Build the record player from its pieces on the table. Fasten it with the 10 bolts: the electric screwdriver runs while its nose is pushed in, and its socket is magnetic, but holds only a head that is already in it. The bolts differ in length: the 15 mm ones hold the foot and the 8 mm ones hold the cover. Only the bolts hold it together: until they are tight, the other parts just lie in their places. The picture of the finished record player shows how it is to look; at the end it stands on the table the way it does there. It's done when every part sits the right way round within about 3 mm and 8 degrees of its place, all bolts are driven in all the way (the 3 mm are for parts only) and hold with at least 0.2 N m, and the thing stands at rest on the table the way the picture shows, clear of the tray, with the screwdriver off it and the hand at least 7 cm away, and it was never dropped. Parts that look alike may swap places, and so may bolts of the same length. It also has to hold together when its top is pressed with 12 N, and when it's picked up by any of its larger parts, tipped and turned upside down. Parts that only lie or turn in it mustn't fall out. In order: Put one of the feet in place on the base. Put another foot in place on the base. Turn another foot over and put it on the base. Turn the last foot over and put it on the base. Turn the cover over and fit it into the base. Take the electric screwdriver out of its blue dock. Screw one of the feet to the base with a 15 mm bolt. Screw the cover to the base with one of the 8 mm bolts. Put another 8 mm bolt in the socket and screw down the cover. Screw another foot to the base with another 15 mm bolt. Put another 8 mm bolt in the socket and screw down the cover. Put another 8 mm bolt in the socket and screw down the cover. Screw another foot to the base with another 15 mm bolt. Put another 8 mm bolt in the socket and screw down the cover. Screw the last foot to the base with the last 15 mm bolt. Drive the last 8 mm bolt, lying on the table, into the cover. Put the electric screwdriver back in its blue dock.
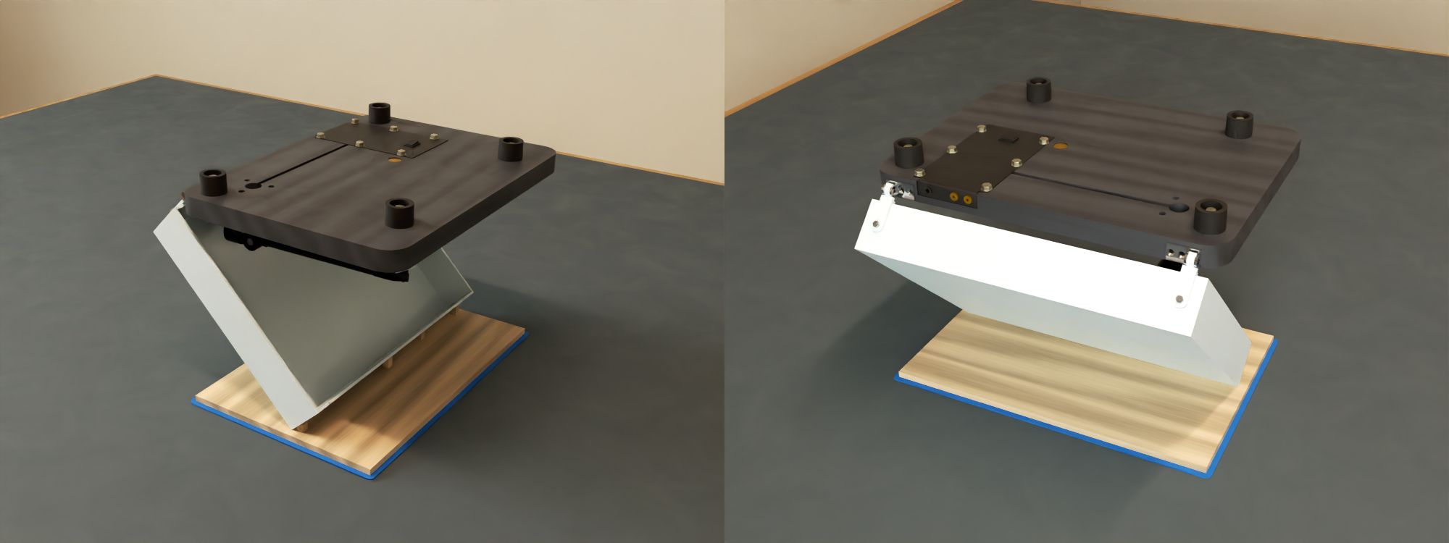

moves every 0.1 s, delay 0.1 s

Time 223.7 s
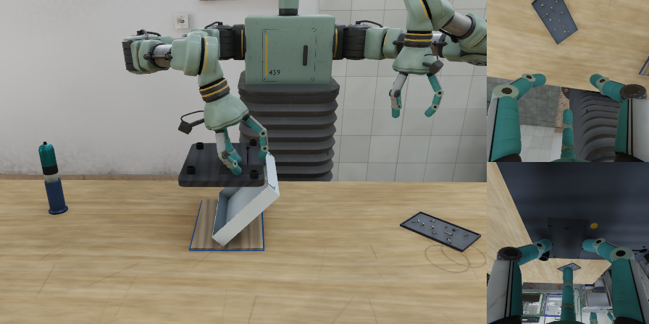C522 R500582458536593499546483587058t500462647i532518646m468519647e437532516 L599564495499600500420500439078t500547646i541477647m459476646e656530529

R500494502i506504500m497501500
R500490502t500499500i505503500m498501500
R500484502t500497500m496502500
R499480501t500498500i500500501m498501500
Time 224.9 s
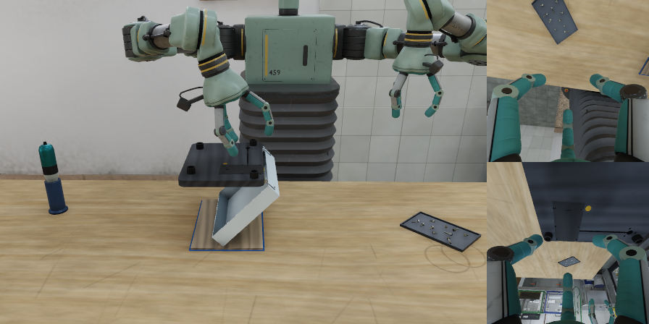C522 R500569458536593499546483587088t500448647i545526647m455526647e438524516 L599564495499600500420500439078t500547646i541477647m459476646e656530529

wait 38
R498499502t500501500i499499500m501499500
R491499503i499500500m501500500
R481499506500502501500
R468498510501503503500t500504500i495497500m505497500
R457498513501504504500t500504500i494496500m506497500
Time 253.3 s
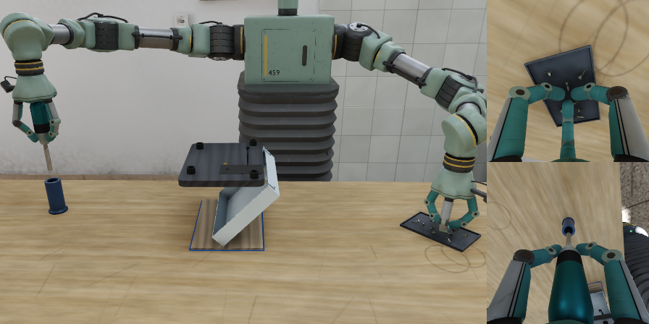C522 R377577491500600500579500561023t500481646i519512646m485510646e398523558 L616625458500600500442500418012t500514633i512493632m488493632e644562523

Rt502523487
Rt502523487
Rt502523487
Rt502523487
Rt502523487
Rt502523487
Rt502523487
Rt502523487
Rt502523487
Rt502523487
Rt502523487
Rt502523487
Rt502523487
Rt502523487
Rt502523487 L500501501
Rt502523487 L500504501
Rt502523487 L500506501500499500500
Rt502523487 L501507501
Rt502523487 L501506501
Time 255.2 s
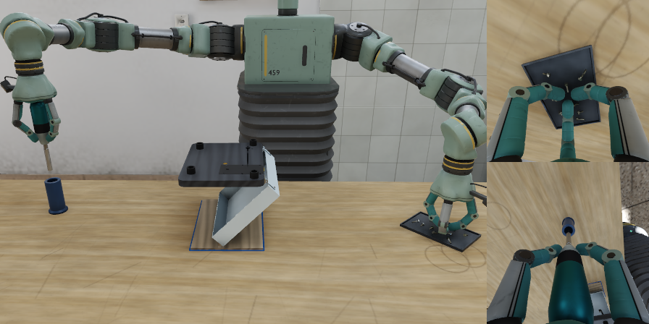C522 R377577491500600500579500561023t500481646i519512646m485510646e398523558 L616627458500600500443500418012t500514633i512493632m488493632e643563523

Rt502523487 L501506502
Rt502523487 L500505502
Rt502523487
Rt502523487
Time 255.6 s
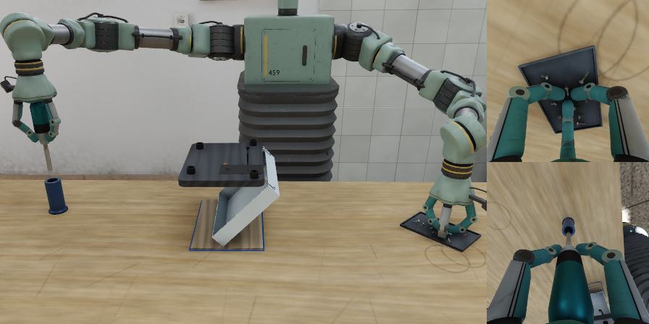C522 R377577491500600500579500561023t500481646i519512646m485510646e398523558 L615629458500600500443500418012t500514632i512493632m488493632e643564523

Rt502523487 L501501501
Rt502523487
Rt502523487
Rt502523487 Li499500500
Rt502523487 Lt500498499i497502498m503502498
Rt502523487 Lt500496497i494503496m506504496
Rt502523487 Lt500495497i494504496m507504496
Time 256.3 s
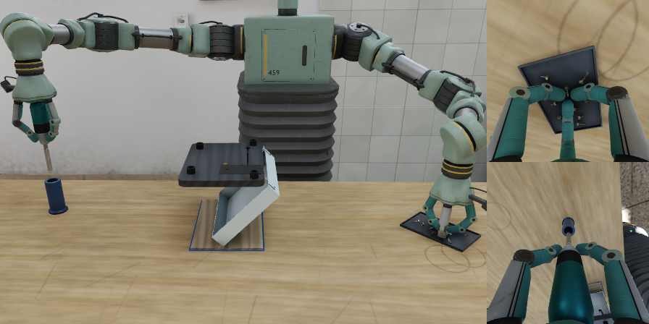C522 R377577491500600500579500561023t500481646i519512646m485510646e398523558 L616630458500600500443500418005t500511630i508495630m492495630e643564523

Rt502523487 Li495503497
Rt502523487 Lt500499500i499501500m501500500
Rt502523487 Lt500499501i498500500m501500500
Rt502523487 Lt500500501i499500500
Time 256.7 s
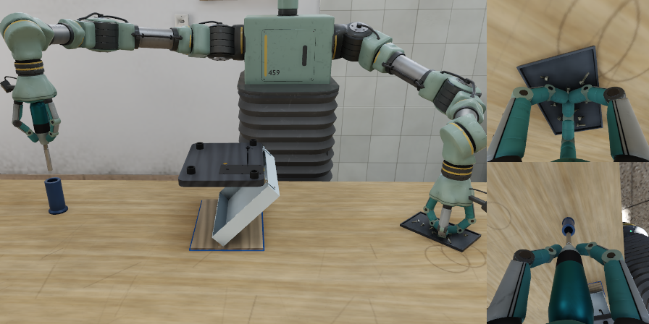C522 R377577491500600500579500561023t500481646i519512646m485510646e398523558 L615630458500600500443500418002t500509630i508496630m493496630e643564523

Rt502523487 Lt500499501m501500500
Rt502523487 Li498501500
Rt502523488 L501500501
Rt502523488m530485478 Lt500499500i498501499m502501499
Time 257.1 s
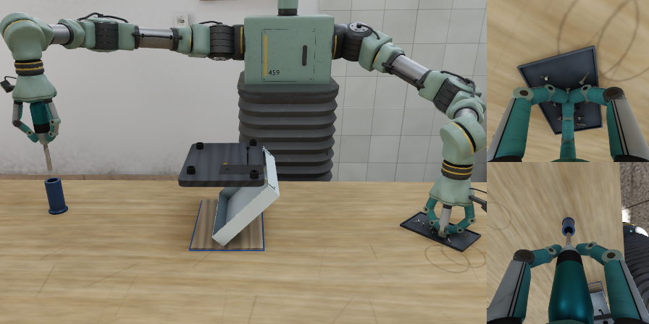C522 R377577491500600500579500561023t500481646i519512646m485510646e398523558 L615629458500600500443500418001t500509631i507496631m493496630e643564523

Rt502523488 Li498501499
Rt502523487i466480473
Rt502523487 Lt500499500
Rt502523487
Rt502523488
Rt502523488i466480474
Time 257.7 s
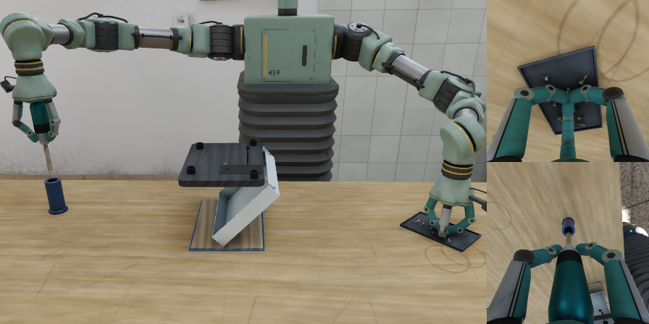C522 R377577491500600500579500561023t500481646i519512646m484509646e398523558 L616630458500600500443500418000t500509631i507496631m493496630e643564523

Rt502523487
Rt502523487
Rt502523487i466480473 L500499502
Rt502523487 L500497502
Rt502523487 L500495502
Rt502523487i466480474 L501493501
Rt502523487 L501491501t500498500
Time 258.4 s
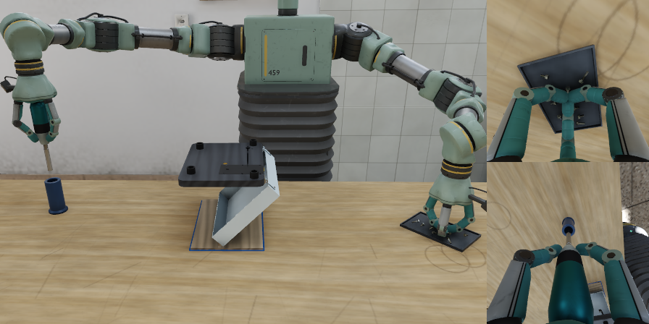C522 R377577491500600500579500561023t500481646i519512646m484509646e398523558 L615629458500600500443500418000t500509631i507496631m493496630e643563523

Rt502523487 L501491501
Rt502523487i466480473 L501491501m502501499
Rt502523487 L501492501i497502498m503502499
Rt502523487 L501494501t500498499
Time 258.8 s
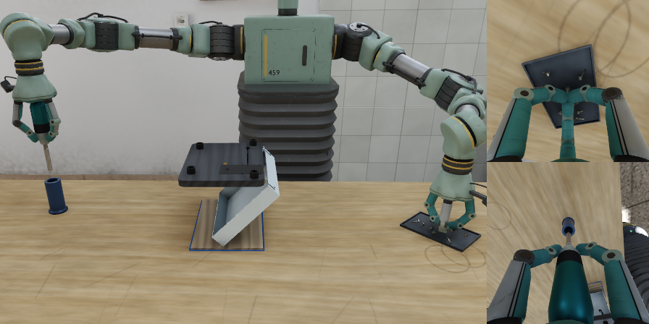C522 R377577491500600500579500561023t500481646i519512646m484509646e398523558 L615626458500600500443500418000t500508631i507495631m493496631e644562523

Rt502523487i466480474
Rt502523487
Rt502523487
Rt502523487i466480473
Rt502523487
Rt502523487
Rt502523487
Rt502523487
Rt502523487
Rt502523487
Rt502523487
Rt502523487
Rt502523487
R502496501t502523487 L501497501
R506489501t502523487 L499490501
R512481500t502523487 L497481502500501501500
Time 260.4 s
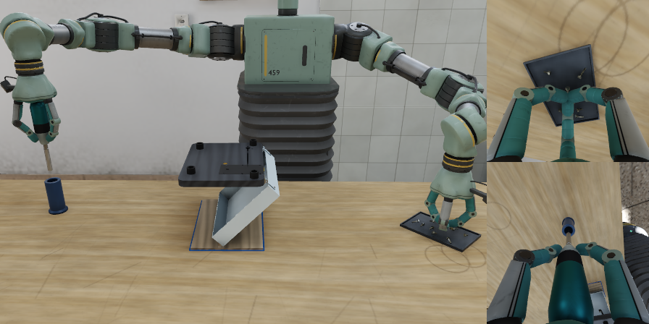C522 R377577491500600500579500561023t500481646i519512646m484509646e398523558 L615625458500600500443500418000t500508631i507496631m494496631e644561523

R522469499t502523487m530486478 L493477503498503503500
R531461497t502523487 L489479504496506505500
R540456495t502522487i467480474 L485484504492509508500
R547457494t502522487 L483487505490512510500
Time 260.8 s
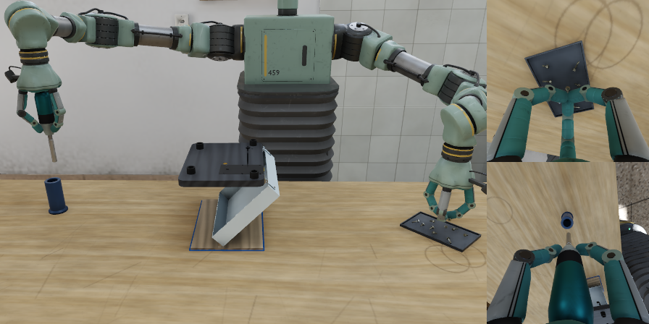C522 R384567490500600500579500561023t500481646i519512646m485510646e399518559 L612618458496600497440496420000t500508631i507496631m494496631e646559525

R553461493t502522487i466480473 L481489505488514511500
R557467493t502522487e511480487 L479490506487515511500
R559473493501500499500t502522487 L477491506485515511500
R561480493t502522488i466480474 L476491506485514511500
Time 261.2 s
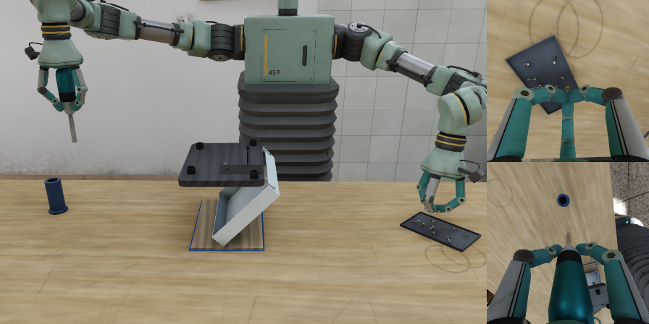C522 R402555487500600500579500561023t500481646i519512646m485510646e402511556 L605615459483597485429477433000t500508631i507496631m494496631e652562531

R563486493t502522488 L475492506484514510500
R565492493t502522487 L476492506484514509500
R565495493t502522487i466480473 L475492506483514509500
R565497493t502522487 L475492506483513509500
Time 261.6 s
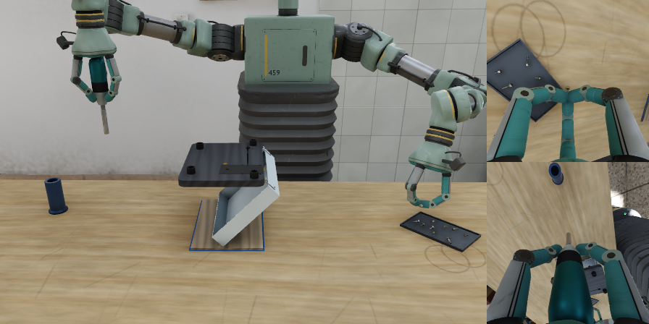C522 R423551484500600501579499561023t500481646i519512646m485510646e406509550 L596612461468590471423458452000t500508631i507496631m494496631e655567537

R564497493t502522487 L475492506483513508500
R564497493t502522488 L475492506482512507500e501519515
R564497493t502522488 L475492505481512507500
R563497493t502522488 L475492506481512507500
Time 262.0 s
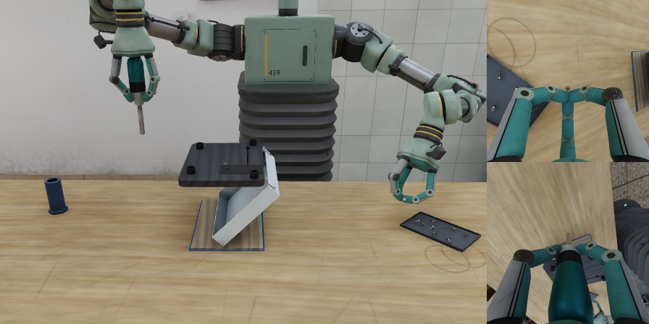C522 R446551481500600501579499561023t500481646i519512646m485510646e413508540 L587609462455579459422443474000t500508631i507496631m494496631e656573542

R563498492t502522488 L475492506481511506500
R563498493t502522488 L474492506480510506500
R563498492t502522488 L473492506479510505500
R563498492t502522487 L474492506479509505500
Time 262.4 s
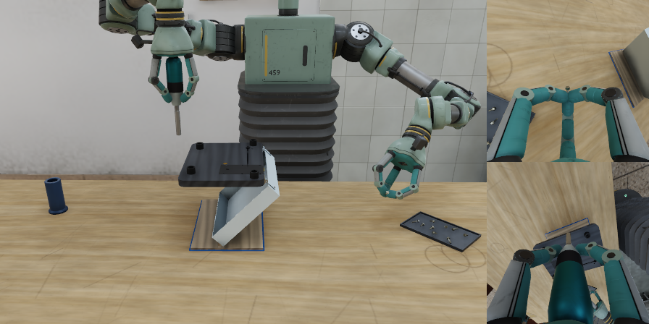C522 R470551478500600501579499561023t500481646i519512646m485510646e424508529 L576606463443563447425434502000t500508631i507496631m494496631e656579547

R563498492t502522487 L474492506479509505500
R563498493t502522488m529485479 L473493506479508505500
R563498492t502522488 L473493506478507504500
R563497492t502522487 L473492506478506504500
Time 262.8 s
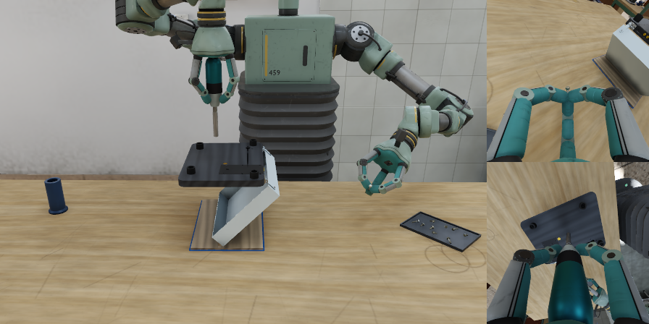C522 R489551475500600501579499561023t500481646i519512646m485510646e439507519 L568604464435548441429433523000t500508631i507496631m494496631e653586552

R564498492t502522488 L473492506478506503500
R564498493t502522488 L473492505478505503500
R563499493t502522488 L473492505477504503500
R562501492t502522488 L474492506477504503500
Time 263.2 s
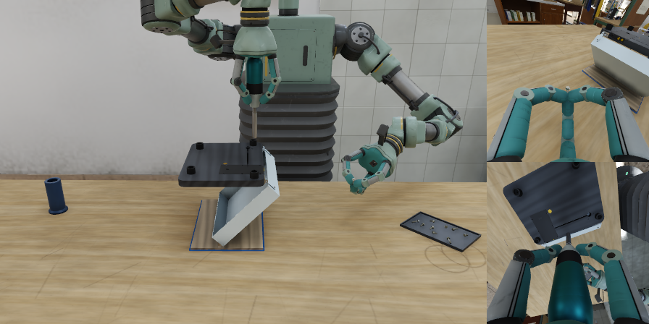C522 R512551472500600501579499561023t500481646i519512646m485510646e458506511 L559601466430529435434440545000t500508631i507496631m494496631e648594555

R562503492t502522488 L476493506479503503500
R562505493t502522488 L479493505482502502500
R559509494t502522488 L485495504488501502500
R554514494t502522488
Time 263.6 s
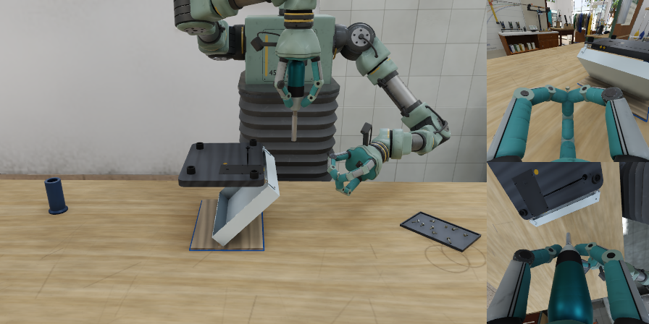C522 R534553469500600501579499561023t500481646i518512646m485510646e479507508 L551598467427510432437451560000t500508631i507496631m494496631e642600558

R543519496t502522488
R531521497t502522488
R518521498t502523488
R509521499t502523488
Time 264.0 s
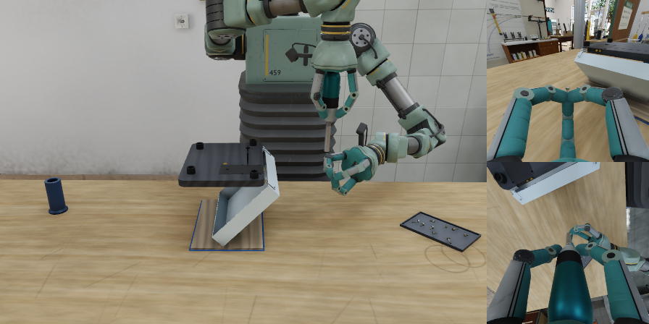C522 R549560467500600501579499561023t500481646i518512646m485510646e492512507 L550598467427508432438452562000t500508631i507496631m494496631e641601558

R504520501t502523487
R501518502500500499500t502523487
R500511502t502523487
Rt502523487
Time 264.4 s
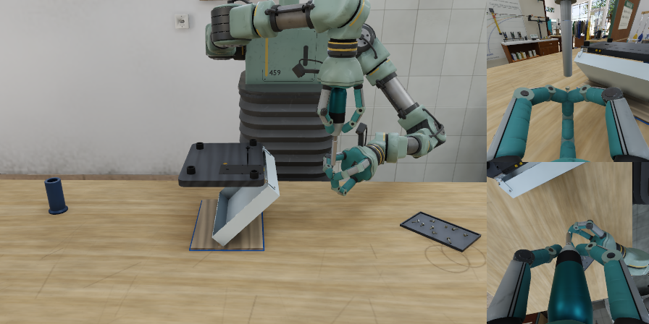C522 R551567467500600501579499561023t500481646i518512646m485510646e492517506 L550598467427508432438452562000t500508631i507496631m494496631e642601558

Rt502523487
Rt502523487 L499498501
Rt502523487
Rt502523487
Rt502523487
Rt502523487i467479473
Rt502523487
